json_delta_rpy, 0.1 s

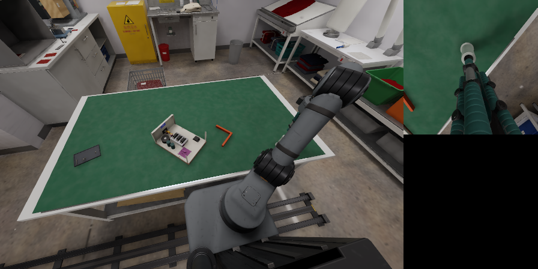R 368 -461 177, 1 -1 -100, -28 -96 0, 30. Base. Camera 12 152 771, 58 -13 -80, -22 -98 0

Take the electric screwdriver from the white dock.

{"arm": {"position": {"x": 0.4, "y": -0.3, "z": 14.4}, "grip": 0.00}}
